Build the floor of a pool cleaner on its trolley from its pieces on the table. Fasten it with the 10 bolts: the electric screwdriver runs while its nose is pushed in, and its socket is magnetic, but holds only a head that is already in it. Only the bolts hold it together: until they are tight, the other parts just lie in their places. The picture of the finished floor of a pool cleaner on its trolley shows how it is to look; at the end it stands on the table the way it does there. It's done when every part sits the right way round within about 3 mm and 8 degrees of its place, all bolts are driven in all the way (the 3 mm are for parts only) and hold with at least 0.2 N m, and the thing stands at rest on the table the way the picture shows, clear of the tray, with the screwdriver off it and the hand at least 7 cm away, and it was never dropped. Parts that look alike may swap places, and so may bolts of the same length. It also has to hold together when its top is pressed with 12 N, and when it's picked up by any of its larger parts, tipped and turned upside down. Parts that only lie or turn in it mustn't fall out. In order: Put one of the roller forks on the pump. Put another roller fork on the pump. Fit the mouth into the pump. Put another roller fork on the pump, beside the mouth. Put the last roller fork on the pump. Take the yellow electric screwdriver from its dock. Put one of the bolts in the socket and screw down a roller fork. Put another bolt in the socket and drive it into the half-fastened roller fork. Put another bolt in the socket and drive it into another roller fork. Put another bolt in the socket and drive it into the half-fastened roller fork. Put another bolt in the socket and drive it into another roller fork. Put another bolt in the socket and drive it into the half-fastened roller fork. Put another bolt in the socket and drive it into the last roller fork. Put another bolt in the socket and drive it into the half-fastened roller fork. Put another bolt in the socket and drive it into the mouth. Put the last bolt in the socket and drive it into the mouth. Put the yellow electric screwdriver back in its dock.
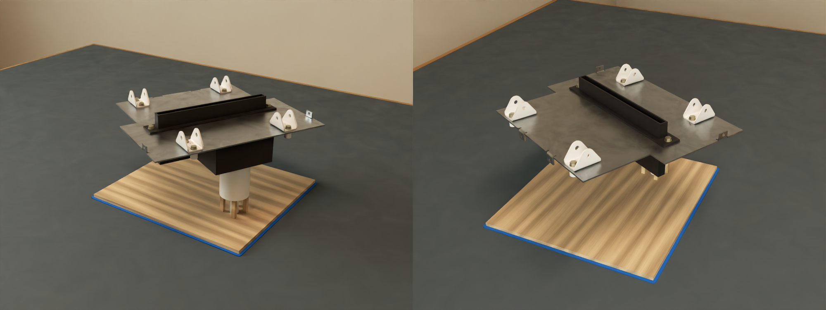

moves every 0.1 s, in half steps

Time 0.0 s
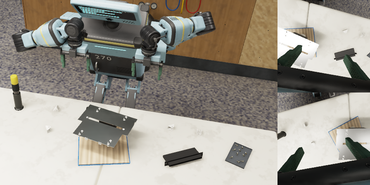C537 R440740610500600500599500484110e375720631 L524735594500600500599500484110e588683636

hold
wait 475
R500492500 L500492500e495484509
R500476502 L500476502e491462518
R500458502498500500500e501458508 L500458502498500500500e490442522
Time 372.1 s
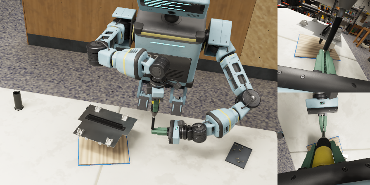C537 R534751557500600501495501400035e468707593 L534786557403518517515489598003e649760591

R500502500498566500500e496492503 L500496500494500501500
R500502500498566500500 L500498500494500501500
R500502502498564500500 L500498500492500503500
R500504502498562500500 L500500500492500503500
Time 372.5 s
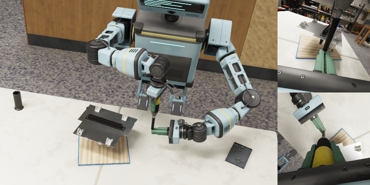C537 R534751557500600501448501414035e467706594 L534786557403518516515494599003e649760591

R500502500498550500500 L500498498492500501500
R500500500500526500500 L500498498492500501500
hold
hold
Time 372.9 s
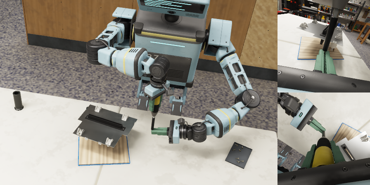C537 R534751557500600501430501429035e467705594 L534786557403518515515499599003e649761592

hold
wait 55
L500500500498500500515
L500500500498500500507
hold
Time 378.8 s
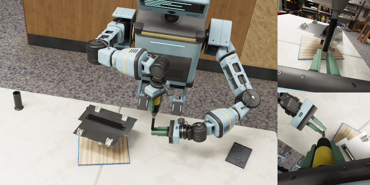C537 R534751557500600501430501428035e467706594 L534786557403519515515500599010e649761592

hold
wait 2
R500496500
R498488498
R496476499
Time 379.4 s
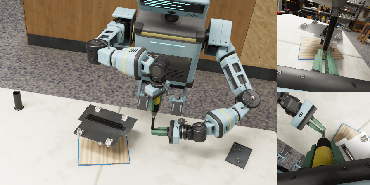C537 R534750557500600501430501428035e467705594 L534786557403518515515500599009e650761592

R485468495 L502500502502500500500
R472464491 L508500501506500497500
R452464480 L528504497516496487500
R432468471 L550506493528490475500
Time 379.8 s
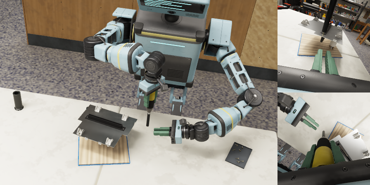C537 R526743553500600501430501428035e464702595 L538787556404524515513490599009e652758591

R421478469 L572512493540484464500
R417488470 L588514494550480459500
R412494471 L599514495553476456500
R409498469 L602510492555470454500
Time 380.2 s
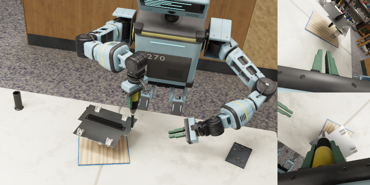C537 R507741547501600501430501428035e455702599 L558790555413547513488455588009e664742590

R414506471 L602510492553466454500
R424514475 L600512492549462455500
R433520479 L600516492545458455500e528430511
R442522482 L602518490543454456503
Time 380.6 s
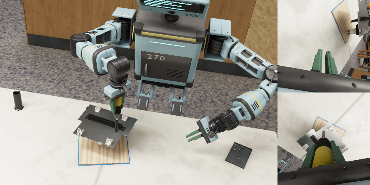C537 R491744542501600501430501428035e448704603 L580792553429570510447438558009e673726593

R459518487 L602524490541452456503
R478512492 L602530490537450455497
R493504497 L601534488531446456500
L601538488527442457500
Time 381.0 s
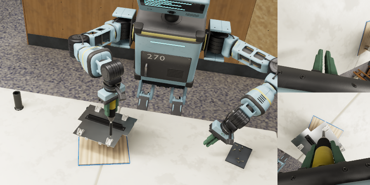C537 R487747540500600501430501428035e446706604 L599798551448585507417448520007e677717596

L606540489525438457500
L608540489521434456500e510498512
L607538487515432457500
R500498500 L605534487511434459500e510510510
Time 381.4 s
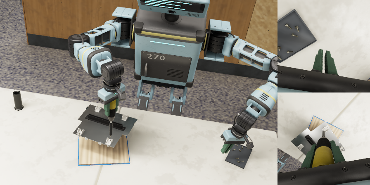C537 R487747540500600501430501428035e446705604 L625807549479598502409481464007e679715599

Re498496500 L594530490506440464500e508516511
L578526494503450469500
R500492500498500500500 L554514495500464478500
L533512500500478486500
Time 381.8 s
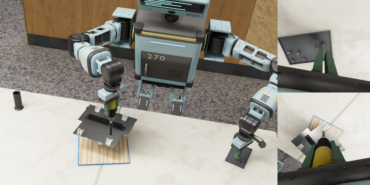C537 R487747540500600500430501428035e446705604 L640812547498600501424499435007e680717601

L514504498499490494500
L504502499
hold
hold
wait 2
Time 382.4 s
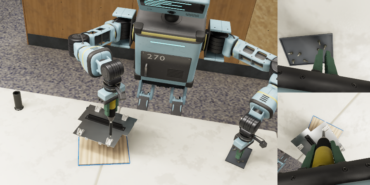C537 R487747540500600500430500428035e446705604 L641812547500600500426500433007e680718601

hold
hold
hold
hold
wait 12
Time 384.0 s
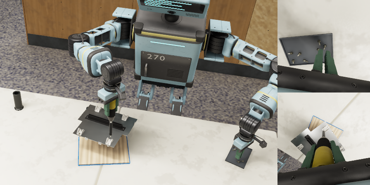C537 R487747540500600500430500428035e446705604 L641812547500600500425500433007e680718601

hold
hold
hold
hold
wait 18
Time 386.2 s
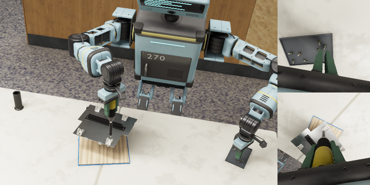C537 R487747540500600500430500428035e446705604 L641812547500600500425500433007e680718601

hold
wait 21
R500502500 L500504500
R502512500 L500516500
R502520500 L500526500
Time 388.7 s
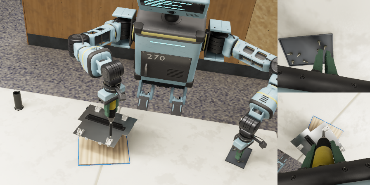C537 R487748540500600500430500428035e446706604 L641813547500600500425500433007e680718600

R500520500 L500528500
R500514500 L498524502
R500510500 L498516500
R500506500 L500510500
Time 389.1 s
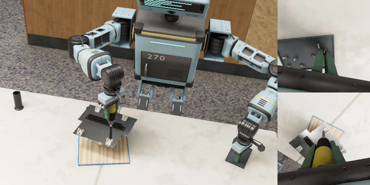C537 R487752540500600500430500428035e445708604 L641819547500600500425500433007e678720599

R500504500
R500502500 L502502498
R500502500 L502500498
R500502500 L503500495
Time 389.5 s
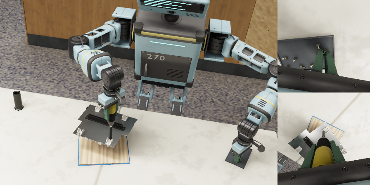C537 R487753540500600500430500428035e445708604 L641819547500600500426500433007e678720598

hold
L500500500
L500500500500500500493
hold
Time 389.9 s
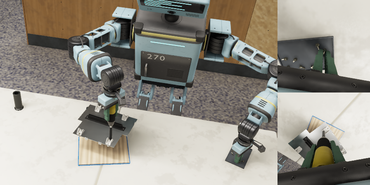C537 R487754540500600500430500428035e445708604 L642819547500600500426500433004e678721598

hold
hold
hold
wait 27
R500504500 L500496502
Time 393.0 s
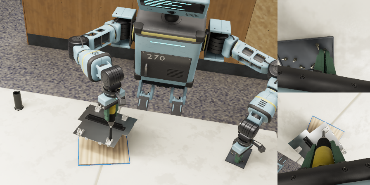C537 R487754540500600500430500428035e445708604 L641819547500600500426500433003e678721598

R500508500 L496490501500502500500
R500510500 L484482501499508504500
R500510500 L467478500498516511500
R500512500 L443476500497530519500
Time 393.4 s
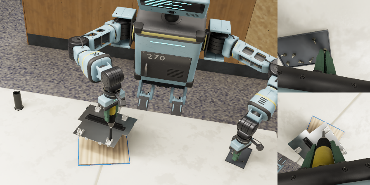C537 R487755540500600500430500428035e445709604 L636815547494600499420495440003e679720599

R500512500 L421474500494542525500
L406474498489548530500e495498495
R500510500 L400476497488550535500
R500510500 L404474495484550533500
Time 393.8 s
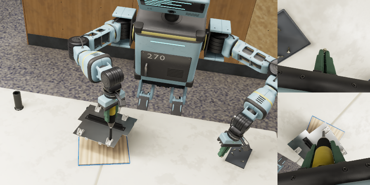C537 R487755540500600500430500428035e445709604 L616810546471596498408471474003e678720598

R500512498 L406476496481548532500
L402476495477548532500
L398476496473548533500
R500510500 L398474496469548534500
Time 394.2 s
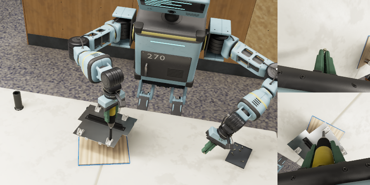C537 R487756540500600501430500428035e445709604 L594804546448585496415449514003e675724595

R500510500 L398474496467546534500e479526483
L398474496464544535500
R500510500 L398472498461540533500
L402472499461536531500
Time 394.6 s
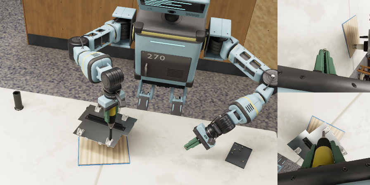C537 R487756540500600500430500428035e445709604 L572798545427568495440440554003e670731592

R500510500 L404472499459534532500
L402470499455532532500
R500512500 L400468499453528531500
L400468499449526531500
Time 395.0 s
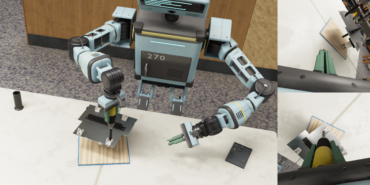C537 R487756540500600500430500428035e445709604 L551791545412548494469454583003e662743590

L405470501449524531500
L420474498456518528500
R500510498 L438478497463512523500
L459486499475508517500
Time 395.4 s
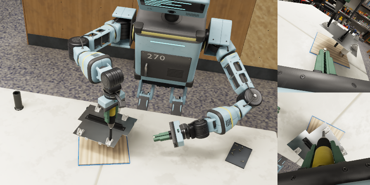C537 R487756540500600501430501428035e445710604 L535786545404528494488478597003e651758591

L474492501484504511500
R500510500 L487496498
L496500499498500500500
hold
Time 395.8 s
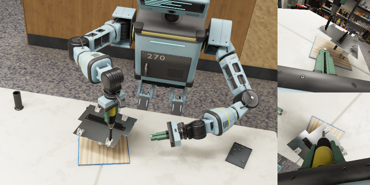C537 R487756540500600500430500428035e445710604 L532785545403525494489482598003e648762592

hold
hold
hold
hold
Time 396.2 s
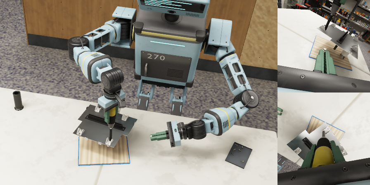C537 R487756540500600500431500428035e445710604 L532785545403525494489482598003e648761592

hold
hold
hold
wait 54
R500506500
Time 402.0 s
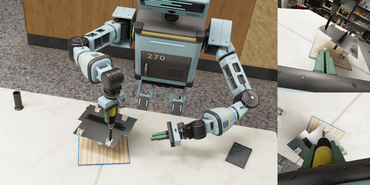C537 R487756540500600500430500428035e445710604 L532785545403525494489482598003e648761592

R500504498
R500498498
R500492500
R504478501
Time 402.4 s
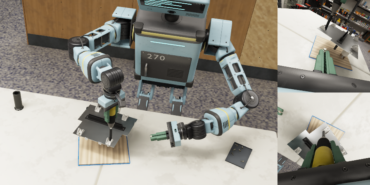C537 R487756540500600501430501428035e445709604 L532786545403525494489482598003e648761592

R509458503
R525444504
R541446505
R560452506
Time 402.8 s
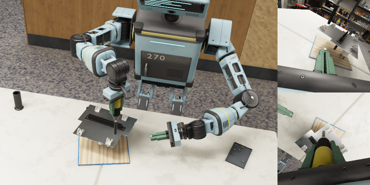C537 R492746541500600500430500428035e448704602 L532785545403525494489482598003e648761592

R576462507
R587474509
R593488508
R593500508
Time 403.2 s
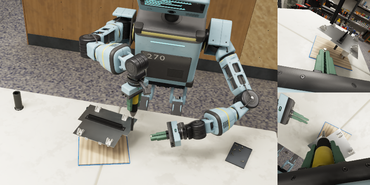C537 R513740542500600501430500428035e459701597 L532785545403525494489482598003e648761592

R591508508
R583514510
R573518509
R554518507
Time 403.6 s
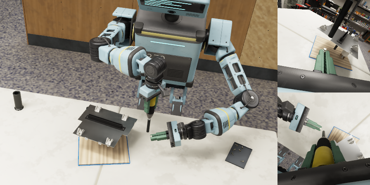C537 R530744544500600500430500428035e471702593 L532785545403525494489482598003e648761592

R533514504
R514508501
hold
hold
L500500500
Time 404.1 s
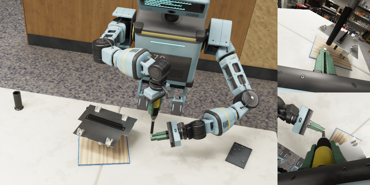C537 R533745544500600500430500428035e474703592 L532785545403525494489482598003e648761592

hold
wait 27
R500502502
R500508502
R498514500
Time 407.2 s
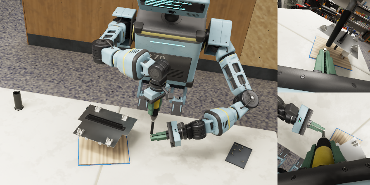C537 R533746545500600500430500428035e473704592 L532785545403525494489482598003e648761592

R498514500
R500512500
R500508502
R500506502
